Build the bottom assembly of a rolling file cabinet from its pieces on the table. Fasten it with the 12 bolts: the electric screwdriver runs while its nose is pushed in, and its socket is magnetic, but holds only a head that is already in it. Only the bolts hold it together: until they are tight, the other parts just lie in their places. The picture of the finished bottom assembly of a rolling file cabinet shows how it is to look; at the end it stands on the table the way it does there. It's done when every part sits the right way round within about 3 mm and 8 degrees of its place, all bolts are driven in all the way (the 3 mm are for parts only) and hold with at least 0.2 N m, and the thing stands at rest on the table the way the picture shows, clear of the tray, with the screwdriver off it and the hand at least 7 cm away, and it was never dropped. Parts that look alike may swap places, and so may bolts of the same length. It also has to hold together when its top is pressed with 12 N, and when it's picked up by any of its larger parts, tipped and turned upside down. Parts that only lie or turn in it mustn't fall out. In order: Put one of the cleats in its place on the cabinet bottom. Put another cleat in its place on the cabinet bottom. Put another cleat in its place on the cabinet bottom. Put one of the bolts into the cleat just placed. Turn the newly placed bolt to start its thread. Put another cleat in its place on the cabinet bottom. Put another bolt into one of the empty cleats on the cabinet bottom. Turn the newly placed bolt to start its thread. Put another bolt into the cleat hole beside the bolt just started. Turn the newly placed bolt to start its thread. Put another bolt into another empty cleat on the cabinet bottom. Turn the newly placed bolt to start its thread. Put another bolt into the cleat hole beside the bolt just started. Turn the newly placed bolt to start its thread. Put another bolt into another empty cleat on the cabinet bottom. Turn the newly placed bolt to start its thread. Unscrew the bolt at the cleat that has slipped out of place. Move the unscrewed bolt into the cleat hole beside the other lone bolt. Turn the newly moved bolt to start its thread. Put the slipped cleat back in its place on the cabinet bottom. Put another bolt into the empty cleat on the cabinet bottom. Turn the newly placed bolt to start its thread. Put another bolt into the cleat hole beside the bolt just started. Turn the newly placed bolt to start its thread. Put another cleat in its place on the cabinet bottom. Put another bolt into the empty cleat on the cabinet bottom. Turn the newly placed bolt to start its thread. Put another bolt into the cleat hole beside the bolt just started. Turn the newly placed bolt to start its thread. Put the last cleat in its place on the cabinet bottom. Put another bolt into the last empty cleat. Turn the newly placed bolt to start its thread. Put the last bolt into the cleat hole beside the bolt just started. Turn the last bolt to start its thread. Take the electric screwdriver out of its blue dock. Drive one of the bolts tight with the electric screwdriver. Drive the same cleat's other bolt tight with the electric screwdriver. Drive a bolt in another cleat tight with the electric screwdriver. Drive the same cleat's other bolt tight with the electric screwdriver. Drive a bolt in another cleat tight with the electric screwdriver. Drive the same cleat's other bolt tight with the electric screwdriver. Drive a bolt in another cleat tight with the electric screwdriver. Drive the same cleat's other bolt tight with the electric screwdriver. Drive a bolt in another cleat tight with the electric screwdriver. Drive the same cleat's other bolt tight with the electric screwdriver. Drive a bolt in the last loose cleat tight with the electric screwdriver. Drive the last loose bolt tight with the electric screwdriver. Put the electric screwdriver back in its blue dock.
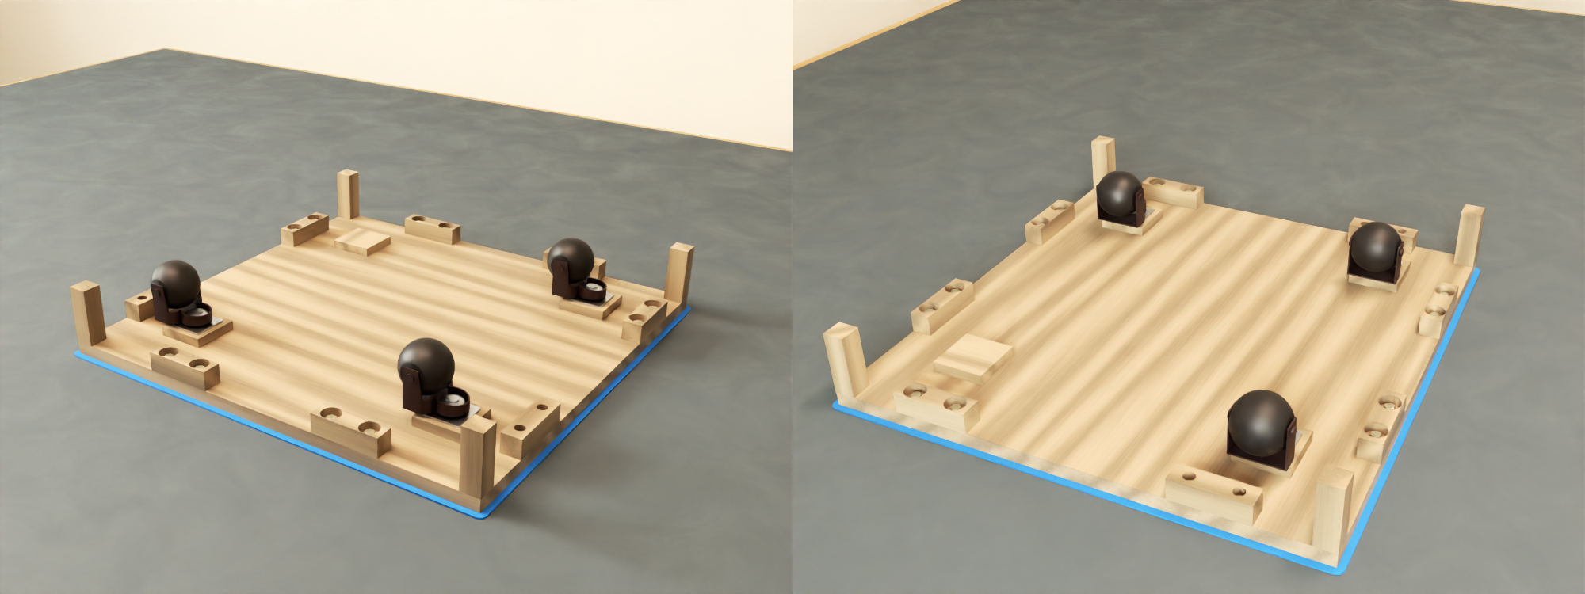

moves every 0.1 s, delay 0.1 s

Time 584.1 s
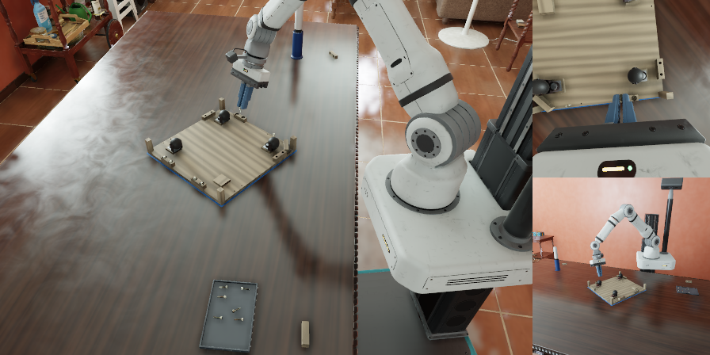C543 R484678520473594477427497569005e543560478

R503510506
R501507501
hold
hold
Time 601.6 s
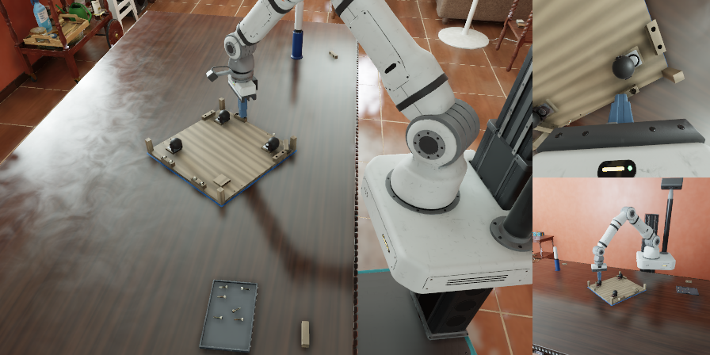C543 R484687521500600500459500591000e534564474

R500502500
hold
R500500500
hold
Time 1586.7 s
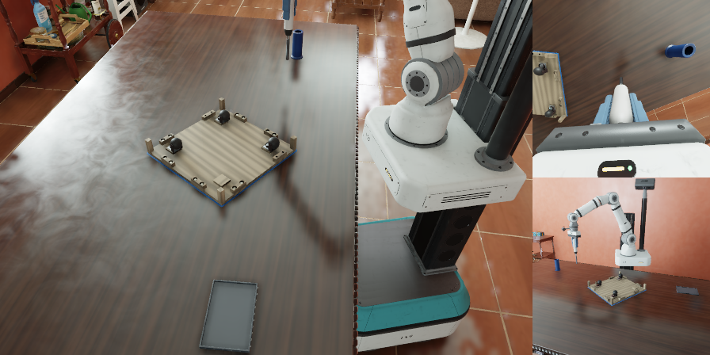C543 R522632585499600499557501582030e573540518

R513491553501517500500
R512492552500517500500
R512492552500517500500
R512491553501517500500
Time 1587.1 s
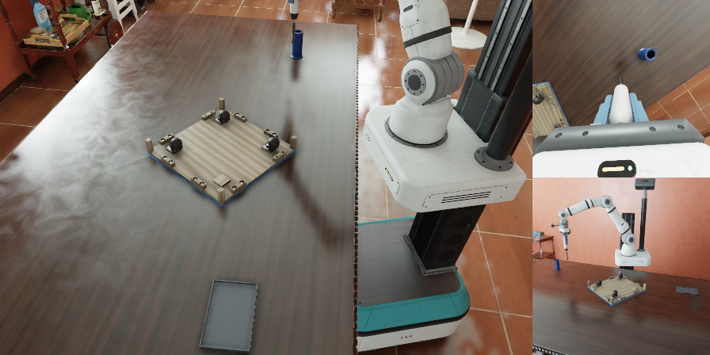C543 R527628608499600499576501565030e572549532

R512494552501517500500
R511499550501516500500
R507515536501511500500
R502534516500505500500
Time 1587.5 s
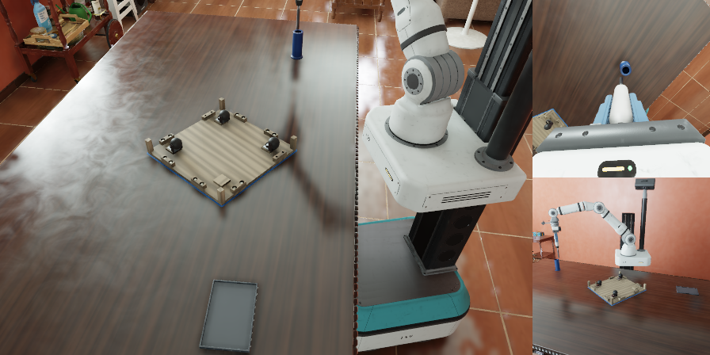C543 R531627628499600500588501547030e571559544

R499540502
R499537499
R500530499
R500524499
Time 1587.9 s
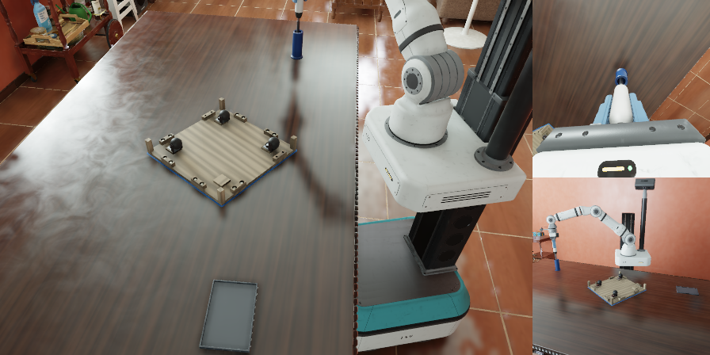C543 R532644632499600500590501543030e569565550

R500516499
R500510499
R500505499
hold
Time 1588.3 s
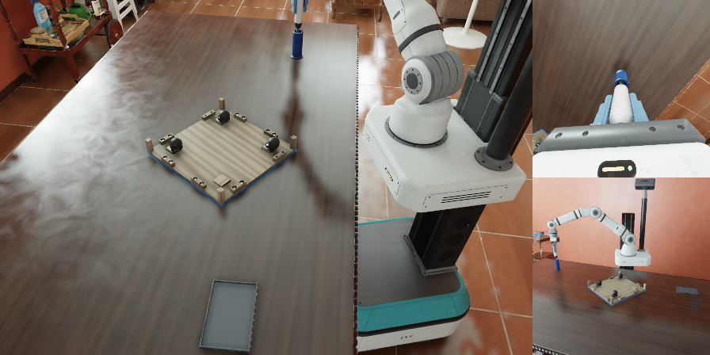C543 R532651631499600500590501543030e569567550

hold
hold
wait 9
R501500499
R502501499
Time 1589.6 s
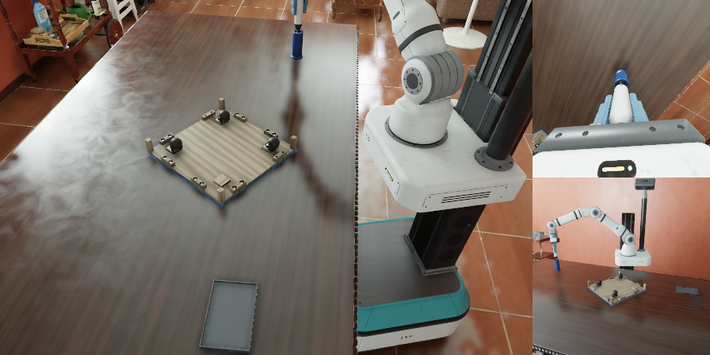C543 R532651631499600500590501543030e569566550

R501502499
R500503500
R500504500
R501505500
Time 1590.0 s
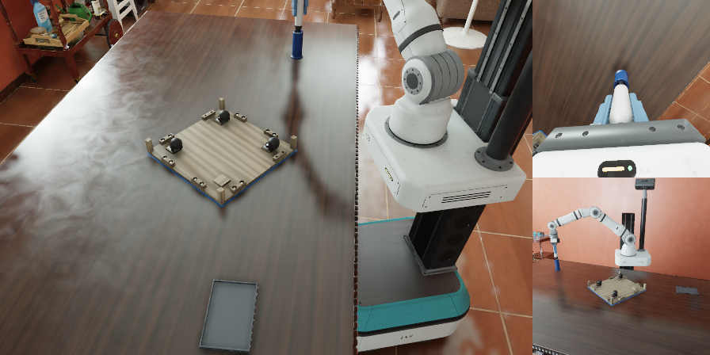C543 R532652631499600500590501543030e569567550

R501505500
R500504499
R500504499
R500503499
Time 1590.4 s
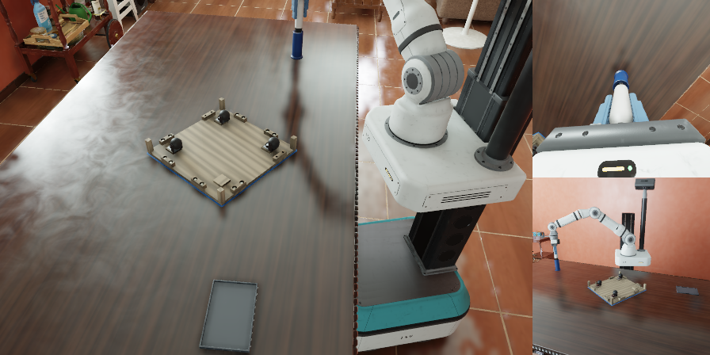C543 R532655631499600500590501543030e569567551

R500502499
R500500499500500500500
hold
hold
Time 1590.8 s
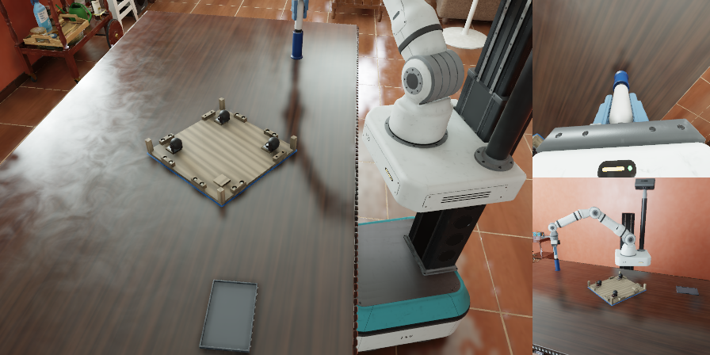C543 R532656631499600500590501543030e569567551

hold
hold
R500500499500500500522
hold
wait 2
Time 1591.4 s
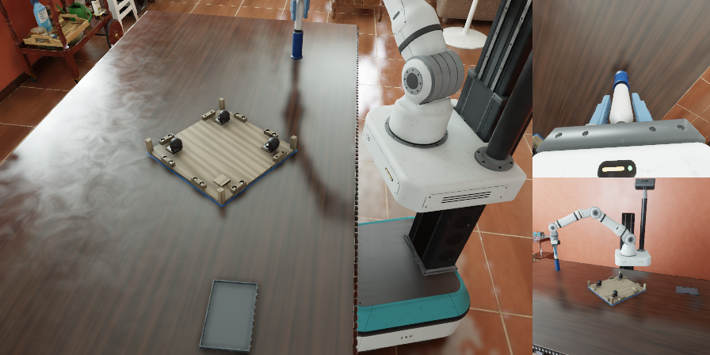C543 R532656631499600501590501543048e569567551

hold
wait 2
R500496500
R500491500
R501484500
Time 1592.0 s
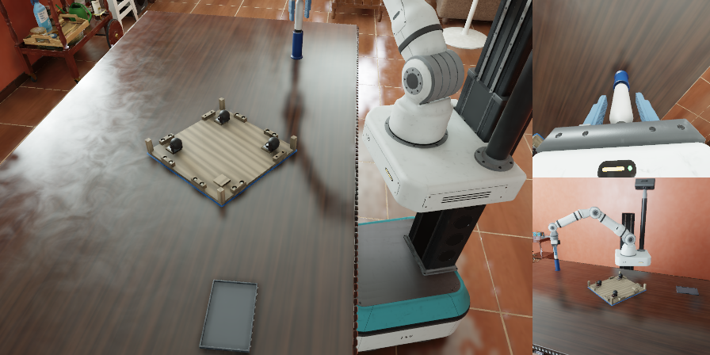C543 R532655631499600500590501543052e569566550

R501478500
R500473500
R499470499
R499471499
